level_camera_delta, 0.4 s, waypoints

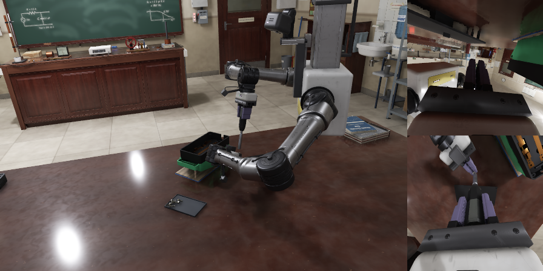R 149 485 1280, -15 97 -18, -40 11 91, 29. L 114 671 1234, 57 49 66, -76 1 65, 4. Base. Camera 779, -2 41 91, 100 6 0

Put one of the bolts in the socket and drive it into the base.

R500499500500500500471 L499495502502501500502 B500500500
